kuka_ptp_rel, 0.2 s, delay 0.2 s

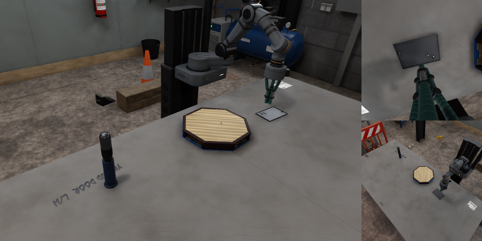R joints -52 61 27 98 -17 63 -49, 526 71 63, 0 0 -100, 41 -91 0, 6. Torso joints 610. Base. Camera 1183 -1152 715, -63 58 -52, 66 75 4

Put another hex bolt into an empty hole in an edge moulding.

PTP_REL {A1 0.22, A2 -0.26, A3 -0.49, A4 -0.25, A5 -0.29, A6 0.89, A7 -0.26}
GRIP(6.3)
